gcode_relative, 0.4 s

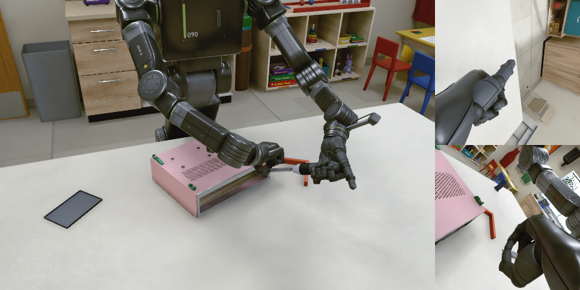R 484 73 133, -2 40 -92, -58 74 33, 0, tips 19 39 107, 19 51 108, 6 45 62, -10 43 56, -22 42 51. L 672 109 242, 47 -87 14, -50 -13 86, 0, tips 65 -96 80, 22 -36 72, 5 -30 63, -11 -30 64, -29 -45 76. Base. Camera 1318 -379 792, -81 28 -52, 32 95 0

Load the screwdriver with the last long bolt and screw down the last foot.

T1 G91 G1 X-0.5 Y1.8 Z-0.8
T2 G91 G1 X0.4 Y0.5 Z0.3
